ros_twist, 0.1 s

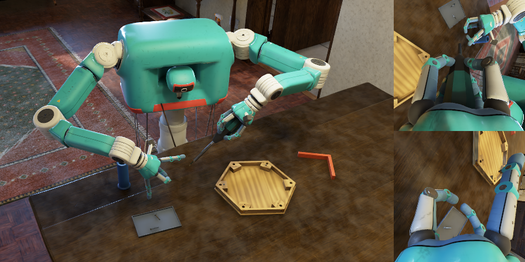R 434 -127 95, 0 70 -71, 98 14 14, 10, tips 0 -12 110, 93 0 112, 0 12 109, -93 0 111. L 434 66 259, -1 -68 -74, 33 -70 63, 26, tips 0 20 121, 19 0 122, 0 -20 122, -20 0 122. Base. Camera 1527 -386 1104, -77 25 -58, 28 96 4

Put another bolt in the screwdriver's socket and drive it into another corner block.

right_twist: {linear: {x: 0.029, y: -0.078, z: 0.066}, angular: {x: -0.25, y: 0.94, z: -1.22}}
right_gripper: {position: 0.000}
right_thumb: {thumb_x: 0.000, thumb_y: 0.000, thumb_z: 0.000}
right_index: {index_x: -0.016, index_y: 0.000, index_z: 0.015}
right_middle: {middle_x: 0.000, middle_y: 0.000, middle_z: 0.000}
right_ring: {ring_x: 0.023, ring_y: 0.000, ring_z: 0.022}
left_twist: {linear: {x: 0.198, y: 0.089, z: -0.024}, angular: {x: 1.06, y: -0.42, z: -1.05}}
left_gripper: {position: 0.011}
left_thumb: {thumb_x: 0.000, thumb_y: 0.000, thumb_z: 0.000}
left_index: {index_x: 0.000, index_y: 0.000, index_z: 0.000}
left_middle: {middle_x: 0.000, middle_y: -0.001, middle_z: 0.011}
left_ring: {ring_x: 0.000, ring_y: 0.000, ring_z: 0.000}
cmd_vel: {linear: {x: 0.000, y: 0.000}, angular: {z: 0.00}}
